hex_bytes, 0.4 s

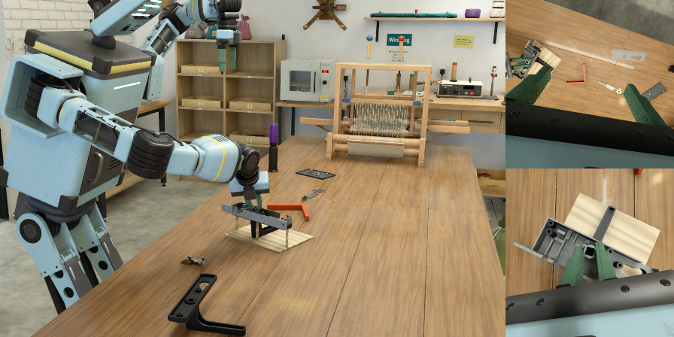R 11 528 1652, 17 83 54, 99 -14 -9, 19. L -83 143 1974, 0 100 0, 24 0 97, 110. Base. Camera 637, 0 24 97, 100 -1 0

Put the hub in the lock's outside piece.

8037F281F800800800FF3800800800800800800000800800800
